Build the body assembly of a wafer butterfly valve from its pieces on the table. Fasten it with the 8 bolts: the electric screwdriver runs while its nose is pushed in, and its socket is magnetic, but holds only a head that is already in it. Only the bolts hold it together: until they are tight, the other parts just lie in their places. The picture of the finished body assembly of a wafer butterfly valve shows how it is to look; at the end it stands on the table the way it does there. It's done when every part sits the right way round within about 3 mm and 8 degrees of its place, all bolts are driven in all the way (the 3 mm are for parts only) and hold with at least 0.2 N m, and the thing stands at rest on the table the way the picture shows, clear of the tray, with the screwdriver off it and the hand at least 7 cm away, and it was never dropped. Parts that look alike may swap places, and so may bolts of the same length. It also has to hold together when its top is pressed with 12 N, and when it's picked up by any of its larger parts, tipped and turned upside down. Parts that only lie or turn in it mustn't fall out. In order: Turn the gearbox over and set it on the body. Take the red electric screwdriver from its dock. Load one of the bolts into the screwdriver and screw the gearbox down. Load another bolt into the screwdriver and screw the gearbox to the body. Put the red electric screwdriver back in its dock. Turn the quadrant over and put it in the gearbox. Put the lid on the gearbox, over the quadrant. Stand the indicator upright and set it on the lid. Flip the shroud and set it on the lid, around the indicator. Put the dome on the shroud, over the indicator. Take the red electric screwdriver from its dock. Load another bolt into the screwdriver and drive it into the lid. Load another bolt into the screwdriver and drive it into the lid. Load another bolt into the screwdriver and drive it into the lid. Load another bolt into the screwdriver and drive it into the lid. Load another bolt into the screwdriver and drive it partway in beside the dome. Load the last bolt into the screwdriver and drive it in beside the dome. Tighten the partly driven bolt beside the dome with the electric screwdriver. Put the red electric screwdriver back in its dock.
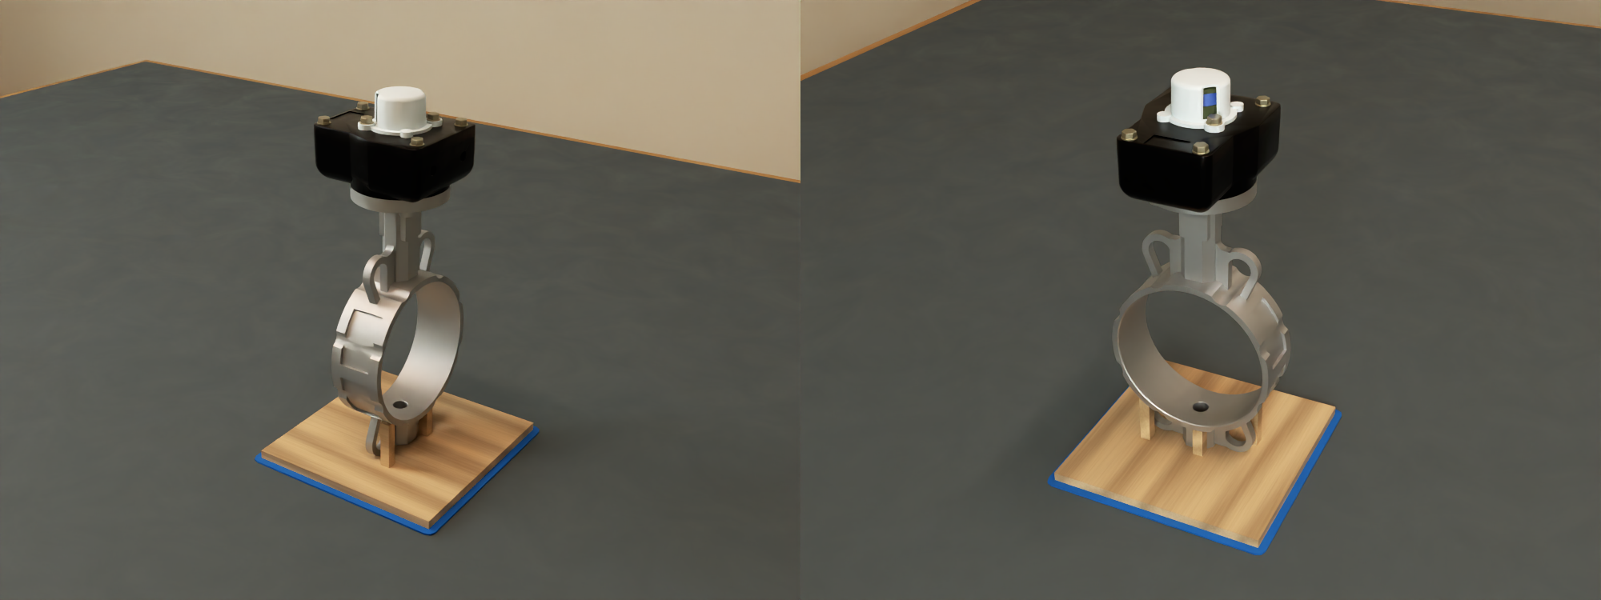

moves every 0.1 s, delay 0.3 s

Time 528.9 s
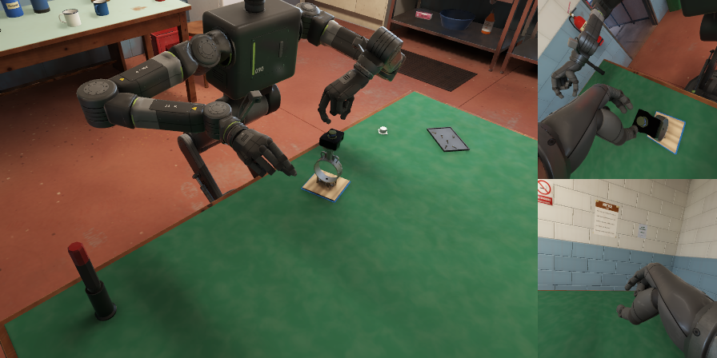C539 R513634423573560466515438423020t515522624i515571625m507543574r490541566l478539560e397620473 L547641493499600497595502531033t515478624i524429625m506429625r490460566l479461560e596631562

L529516536500494500500
L531521538500493501500
L530524538501492501500
L530525538501491500500
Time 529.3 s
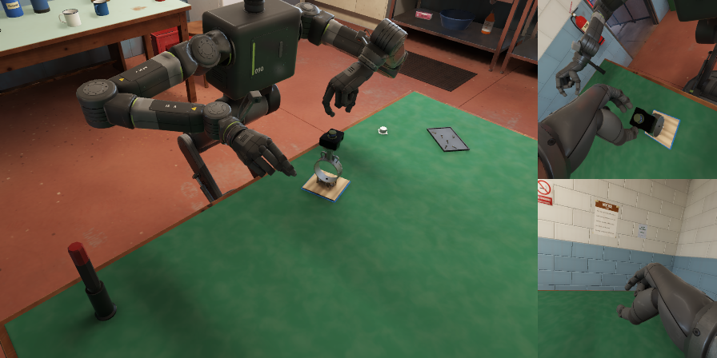C539 R512634423573560466515438423020t515522624i515571625m507543574r490541566l478539560e397620473 L552639499499600497594502534037t515479624i524428625m506427625r490460566l479461560e600631567

L529526538501491499500
L530526537501491500500
L529525537501491500500e506507556
L530525538501490500500
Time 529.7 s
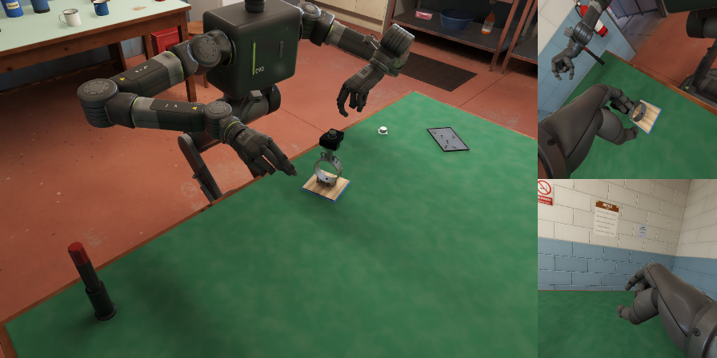C539 R513634423573560466515438423020t515522624i515571625m507543574r490541566l478539560e397620473 L564648514499600497590502544037t515479625i524428625m506427625r490460566l479461560e607640587

L529525538501490500500
L529525538501490500500
L530525537501490500500
L530525536501491500500
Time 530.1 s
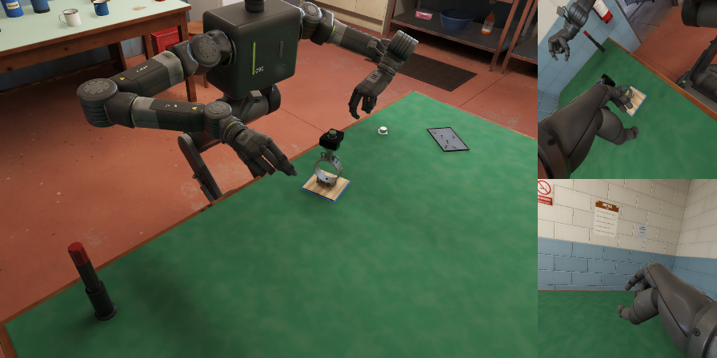C539 R513634423573560466515438423020t515522624i515571625m507543574r490541566l478539560e397619473 L575658528500600498584502554037t515479625i524428625m506427625r490460566l479461560e609643610

L530524536501491500500
L530524537500491500500
L531524538500491500500
L530524537501492500500
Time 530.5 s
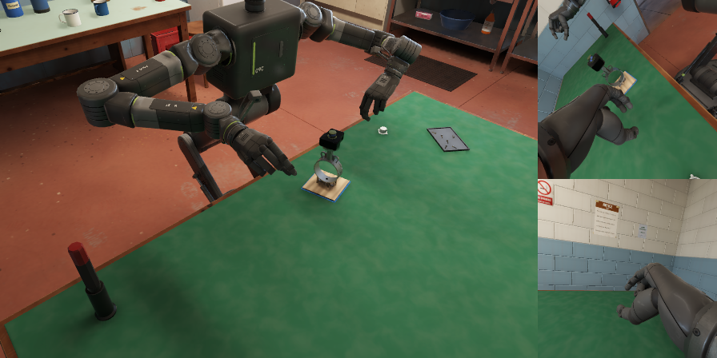C539 R513634423573560466515438423020t515522624i515571625m507543574r490541566l478539560e397619473 L588669545500600499574501567037t515479625i524428625m506427625r490460566l479461560e607642633

L528524534501493500500
L524524530500494500500
L519523524500496499500
L514522518501497499500
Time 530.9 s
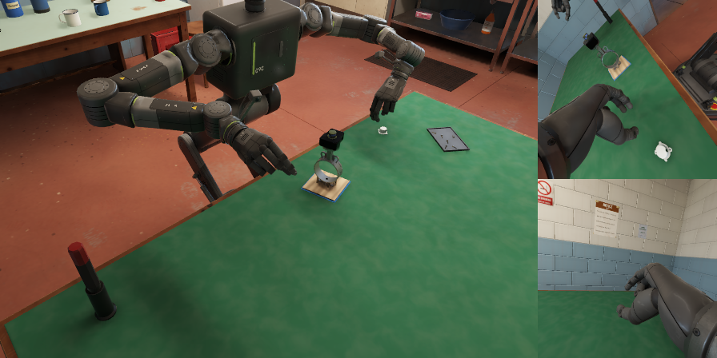C539 R513634423573560466515438423020t515522624i515571625m507543574r490541566l478539560e397619473 L600679560500600499566501576037t515479625i524428625m506427625r490460566l479461560e601634651

L507519510
L503515504
L500509500
hold
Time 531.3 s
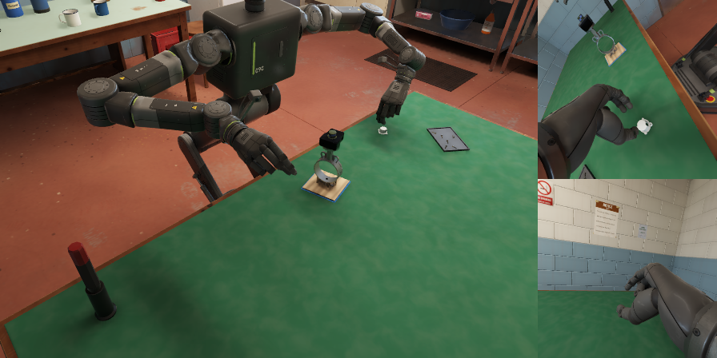C539 R513634423573560466515438423020t515522624i515571625m507543574r490541566l478539560e397619473 L608689570500600499561500580037t515479625i524428625m506427625r490460566l479461560e598627658

hold
L500499500
hold
hold
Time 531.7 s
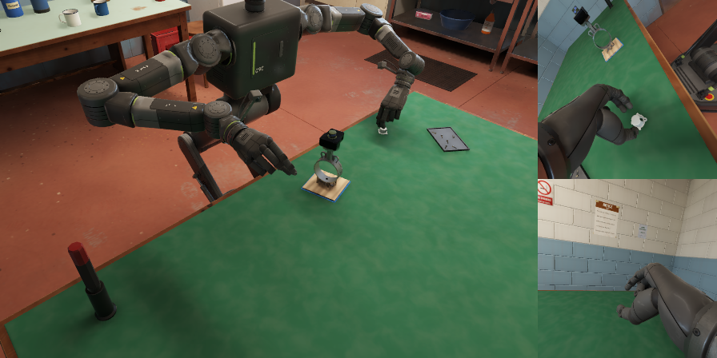C539 R513634423573560466515438423020t515522624i515571625m507543574r490541566l478539560e397619473 L609693571500600500560500580037t515479625i524428625m506427625r490460566l479461560e598628658

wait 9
L500505501
L501514503499500501500
L501517503
L500513502
L500507500
L500505499
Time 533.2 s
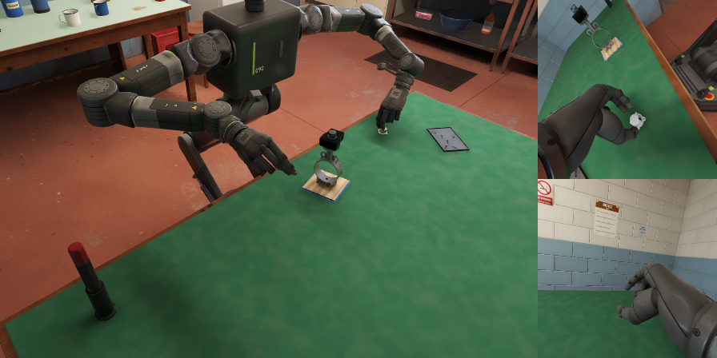C539 R513634423573560466515438423020t515522624i515571625m507543574r490541566l478539560e397619473 L609696572500600500560500580037t515479625i524428625m506427625r490460566l479461560e598629658

L500503499
L500501500
hold
Lt500495500i500503500m500504500
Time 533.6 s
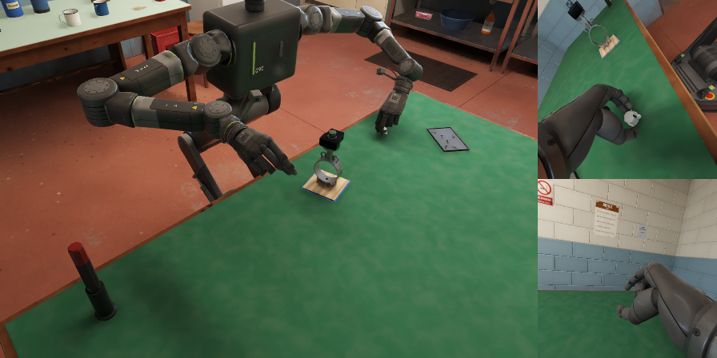C539 R513634423573560466515438423020t515522624i515571625m507543574r490541566l478539560e397619473 L609700572500600499560501580037t515479625i524428625m506427625r490460566l479461560e598631657

Lt500496499i500501500m500501500r500499500
Lt501494499i499502500m500502500r500499498l500500498
Lt501495499i499502500m500502499r500500497l500500497
Lr500500497
Lr500500497l500500497
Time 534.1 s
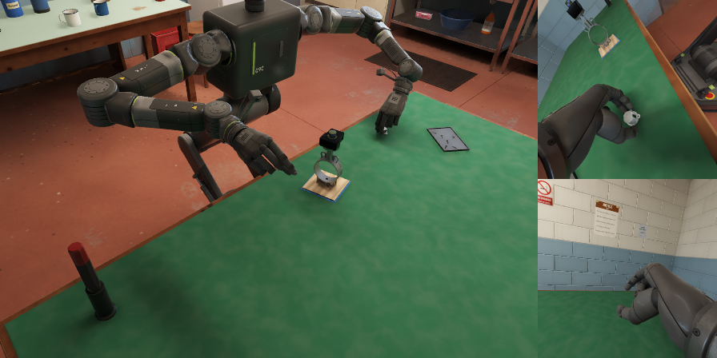C539 R513634423573560466515438423020t515522624i515571625m507543574r490541566l478539560e397619473 L609700572500600499560501580032t515476625i524430625m506429625r490460566l479461560e598631657

Lt500498500i500501500m500501500
Lm500501500r500499498l500499498
Li500501500
Lt500499500i500501500m500502500l500499499
Lt500498500i500501500
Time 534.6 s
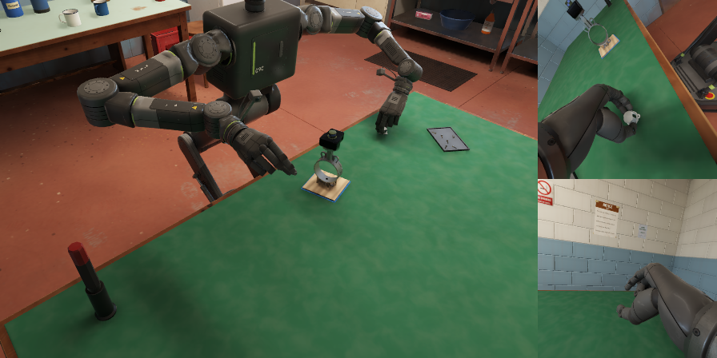C539 R513634423573560466515438423020t515522624i515571625m507543574r490541566l478539560e397619473 L609700572500600499560501580025t516472624i523431625m506431624r490460562l479461556e598631657

Li500501500
Li500502500m500502500
hold
Lt500498500r500499499
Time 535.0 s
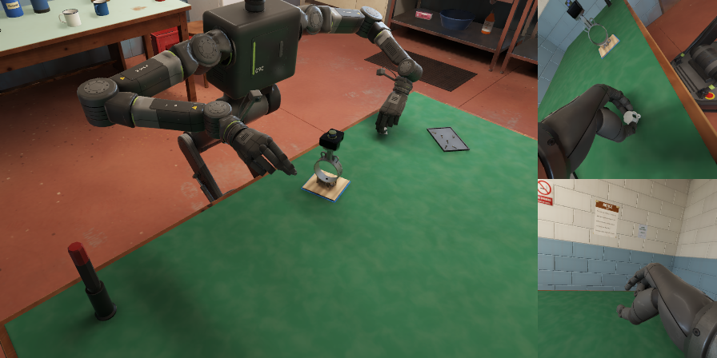C539 R513634423573560466515438423020t515522624i515571625m507543574r490541566l478539560e397619473 L609700572500600499560501580022t516470624i523433625m506433625r490459560l479460554e598631657

Lm500502500
L500499500t500497500
L500495500t500496499i500502500m500503500
L500490500
L500485500
L500484499m500504499
L500486499i500502499
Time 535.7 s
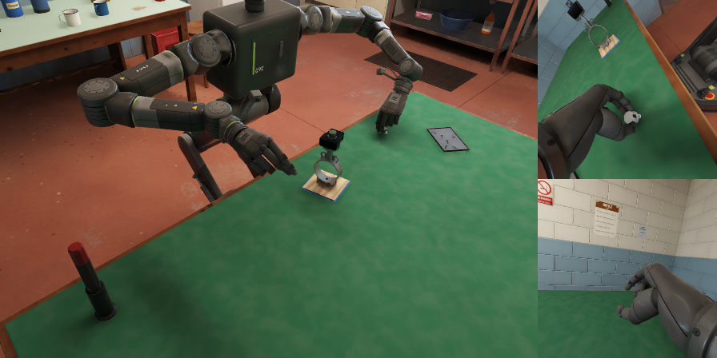C539 R513634423573560466515438423020t515522624i515571625m507543574r490541566l478539560e397619473 L609700572500600499560501580021t516470624i523434625m506433625r490458560l479460554e598631657

L500490500m500503499
L500494500t500495499
Li500501500
hold
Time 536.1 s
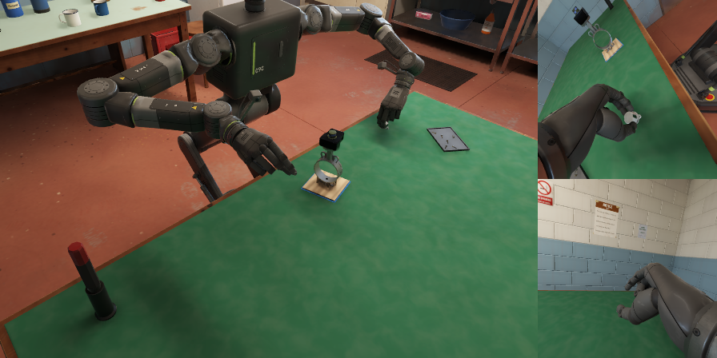C539 R513634423573560466515438423020t515522624i515571625m507543574r490541566l478539560e397619473 L609694572500600499560501580020t516470624i523435625m506434626r490458560l479460554e598628658

L500500500
hold
hold
hold
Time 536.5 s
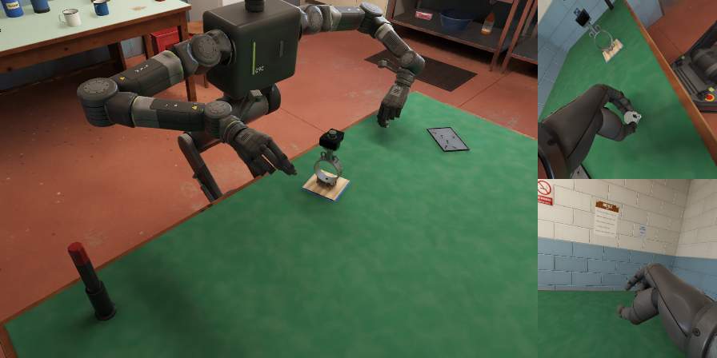C539 R513634423573560466515438423020t515522624i515571625m507543574r490541566l478539560e397619473 L609693572500600499560501580020t516469624i524435625m506434626r490458560l479460554e598627658

hold
Lt500496499
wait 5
Lm500504498
hold
hold
Lm500503499
hold
hold
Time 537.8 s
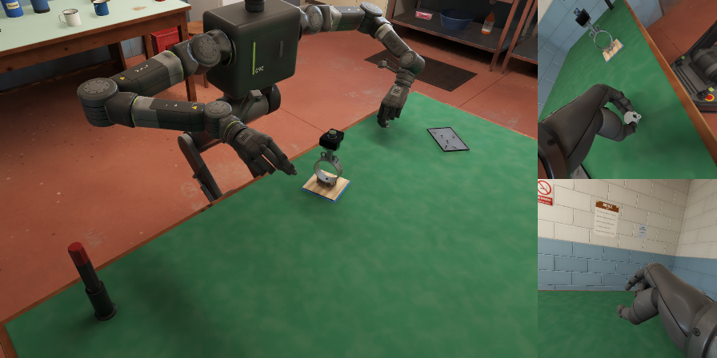C539 R513634423573560466515438423020t515522624i515571625m507543574r490541566l478539560e397619473 L609693572500600499560501580020t516470624i524435625m506434625r490458560l479460554e598627658

hold
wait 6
L500496499
L499487499
L496478494t500495499
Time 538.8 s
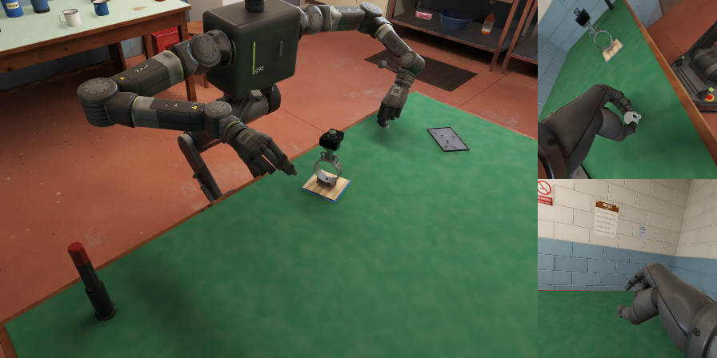C539 R513634423573560466515438423020t515522624i515571625m507543574r490541566l478539560e397619473 L609693572500600499560501580020t516470624i524435625m506434625r490458560l479460554e598627658

L488473485500502499500
L479472475499504500500e507510487
L474473467499505500500
L471475463499506500500
